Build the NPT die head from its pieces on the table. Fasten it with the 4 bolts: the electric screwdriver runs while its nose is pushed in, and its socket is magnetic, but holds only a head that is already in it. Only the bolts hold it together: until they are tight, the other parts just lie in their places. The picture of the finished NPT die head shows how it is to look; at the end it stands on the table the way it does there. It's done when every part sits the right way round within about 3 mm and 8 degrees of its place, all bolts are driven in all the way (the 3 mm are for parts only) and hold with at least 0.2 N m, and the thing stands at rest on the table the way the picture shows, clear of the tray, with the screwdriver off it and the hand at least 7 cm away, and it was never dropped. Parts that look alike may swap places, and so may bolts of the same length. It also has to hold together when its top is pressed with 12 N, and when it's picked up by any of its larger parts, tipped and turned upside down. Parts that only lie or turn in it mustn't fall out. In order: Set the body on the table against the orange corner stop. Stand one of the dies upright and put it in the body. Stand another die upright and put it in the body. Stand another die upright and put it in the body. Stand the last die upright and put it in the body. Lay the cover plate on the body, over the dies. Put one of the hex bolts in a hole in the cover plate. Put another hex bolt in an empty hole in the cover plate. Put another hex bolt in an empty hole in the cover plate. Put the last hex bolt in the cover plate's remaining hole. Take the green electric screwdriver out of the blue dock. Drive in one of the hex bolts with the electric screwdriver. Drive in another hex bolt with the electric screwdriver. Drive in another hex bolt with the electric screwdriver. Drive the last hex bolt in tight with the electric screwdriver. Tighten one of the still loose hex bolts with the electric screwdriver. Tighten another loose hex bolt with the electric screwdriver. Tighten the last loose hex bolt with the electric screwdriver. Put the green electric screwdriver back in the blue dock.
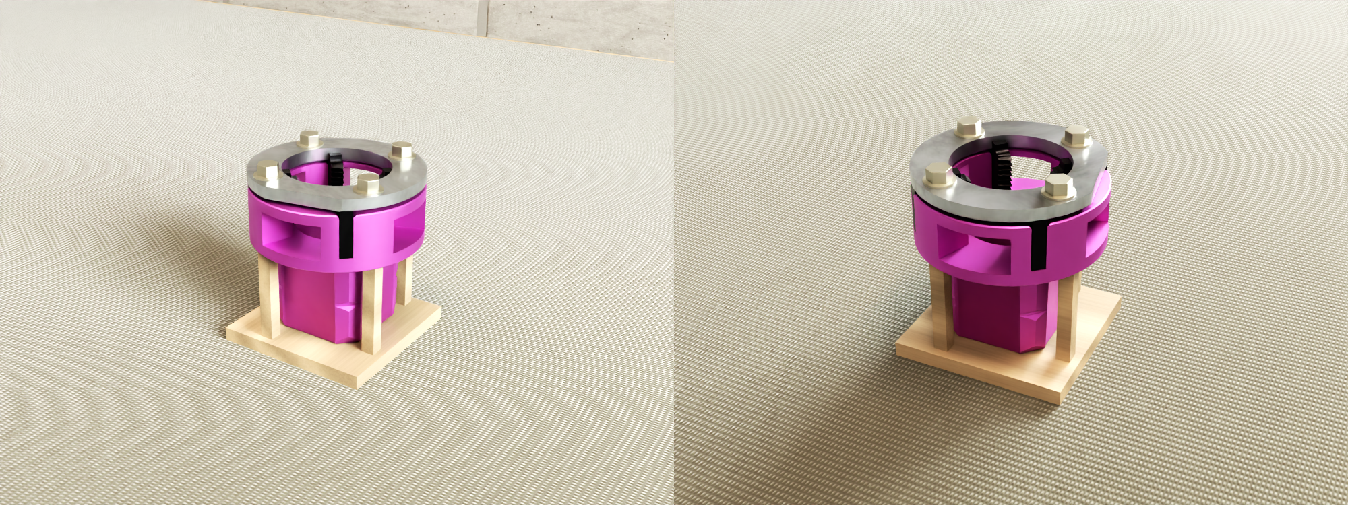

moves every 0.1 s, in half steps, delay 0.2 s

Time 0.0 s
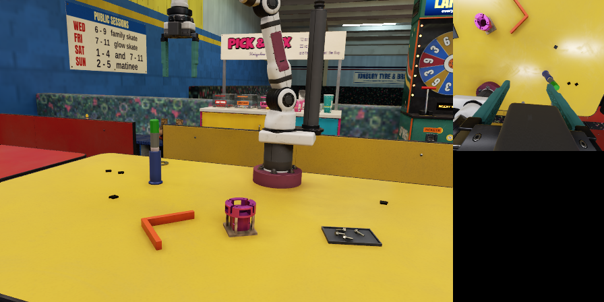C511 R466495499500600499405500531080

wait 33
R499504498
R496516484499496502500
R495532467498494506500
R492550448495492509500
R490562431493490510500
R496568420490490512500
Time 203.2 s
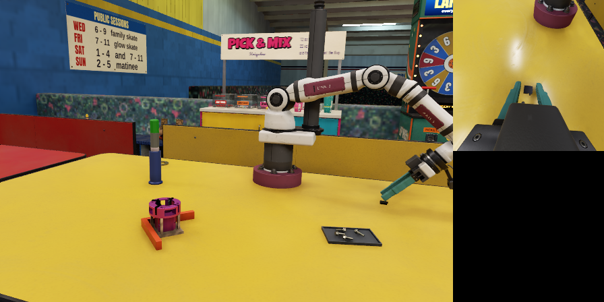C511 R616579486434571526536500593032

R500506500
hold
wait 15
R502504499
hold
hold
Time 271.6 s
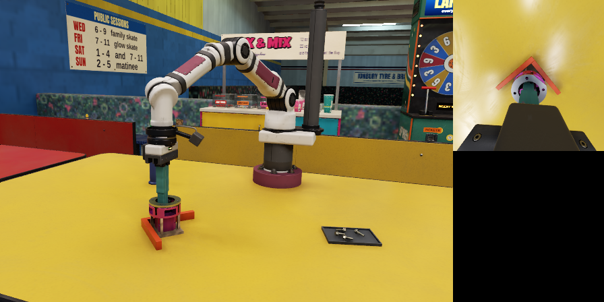C511 R465569433499600499530501595000

R508500502
R510500501
hold
R502500499
R501500496
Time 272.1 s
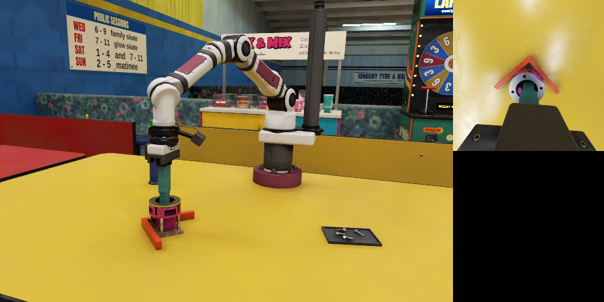C511 R466569433499600499530501595000

R499500496
R499498498
R501488498
R501478498
R501476498
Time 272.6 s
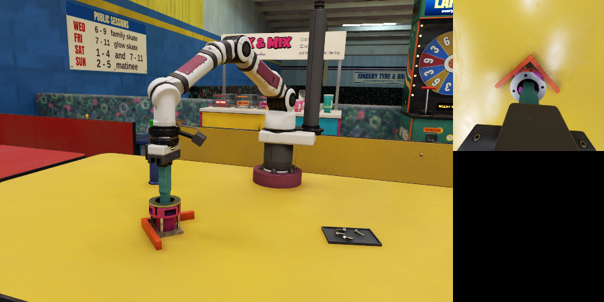C511 R466569433499600499530501595000

R500478500
R500486500
hold
hold
hold
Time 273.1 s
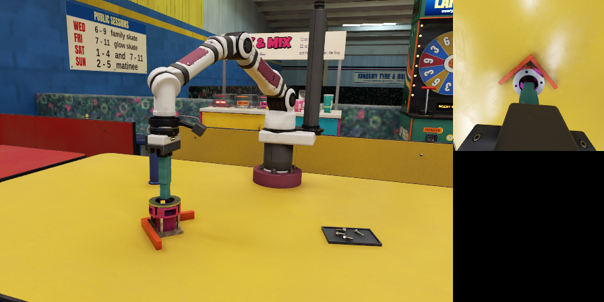C511 R466564432499600499530501595000

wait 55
R505498497500498500514
R521492493500492500506
R543490487500486500508
R569498476500478500500
R588506469501470498504
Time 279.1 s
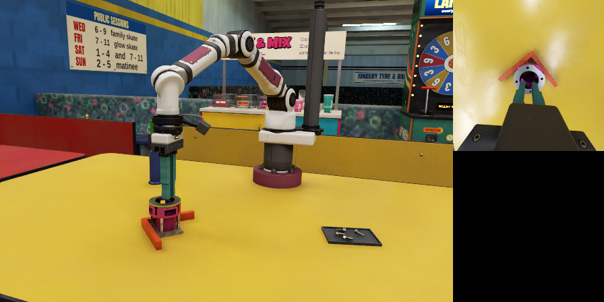C511 R470563431499600499526501597014

R600510470501466498500
R605512474501466498508
R607512474501468498500
R607512476501468498507
R607512480499468498500
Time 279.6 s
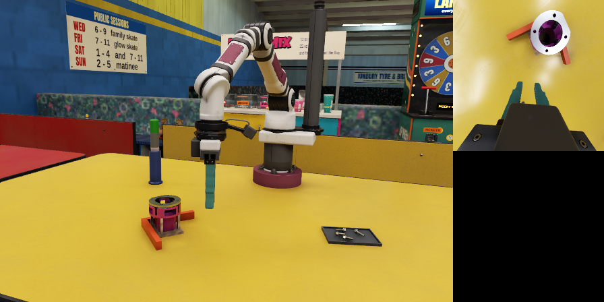C511 R495565424499600499497500600025

R608510485499468498507
R610510487501468498500
R612512492501468498500
R613512497501468498500
R613512499501468498500
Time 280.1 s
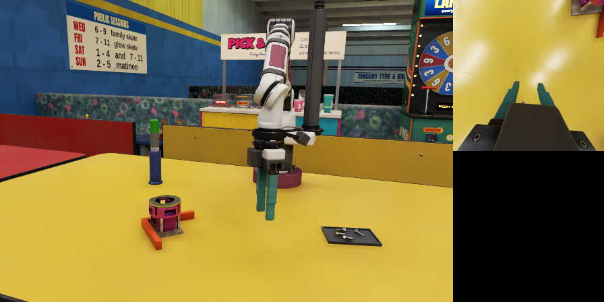C511 R525568419499600499468500595039

R608512501501468498500
R600512505499470498500
R593514510499472498500
R576518509501476498500
R548524505501484498500
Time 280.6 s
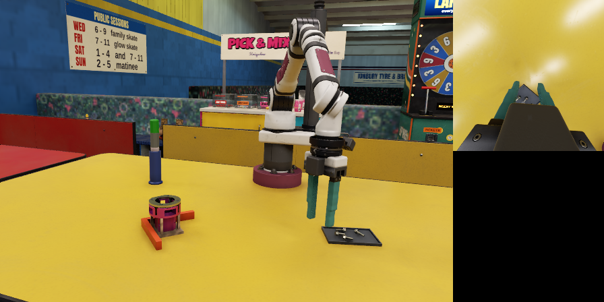C511 R555571419499600499441501581039

R524522503501492498500
R510512503
hold
R500500500
hold
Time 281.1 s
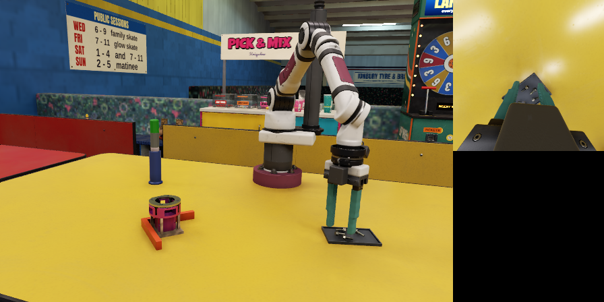C511 R564576421500600499433500574039

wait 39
R502498501498492499500
R506498502498484499497
R507496504498476501507
R509496507496470501504
R510496509496466501500
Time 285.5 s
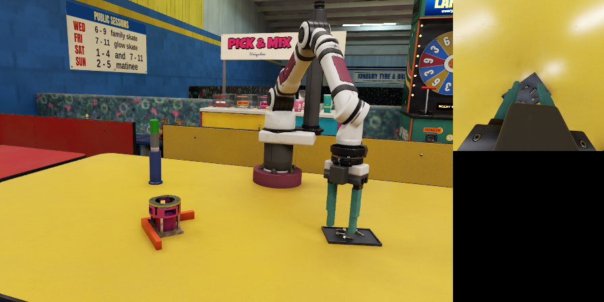C511 R565575421500600498429501570039

R512496510496464501504
R512494508496462501500
R512494508496462499497
R510496509496464499500
R510496509494464500500
